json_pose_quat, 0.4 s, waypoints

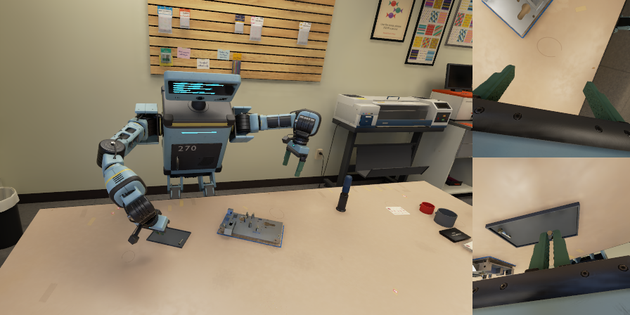R 555 -205 42, -48 28 -83, -49 -87 0, 8. L 450 377 232, 1 -17 -99, -100 -1 0, 110. Base. Camera 1464 -206 731, -88 28 -38, 27 96 7
{"right": {"position": [0.555, -0.205, 0.042], "rotation": [0.076, -0.925, 0.244, 0.280], "gripper": 0.008}, "left": {"position": [0.450, 0.377, 0.232], "rotation": [0.058, 0.708, -0.701, 0.061], "gripper": 0.110}, "base": [0.000, 0.000, 0.000]}

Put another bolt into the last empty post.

{"right": {"position": [0.545, -0.116, 0.086], "rotation": [0.016, -0.980, 0.180, 0.079], "gripper": 0.005}}
